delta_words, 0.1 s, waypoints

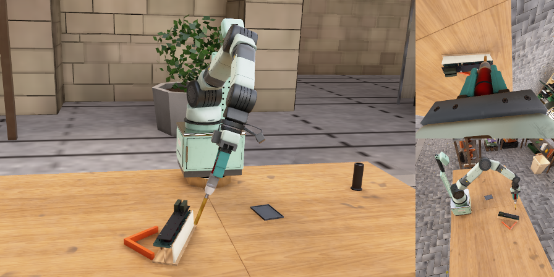R 42 439 1250, -28 93 -22, 8 -21 -97, 30. Camera 693, 1 26 97, 100 -3 0

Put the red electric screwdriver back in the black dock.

R right 52 up 3 away 22 tipaway 1 ccw 9 tipright 2 close 30
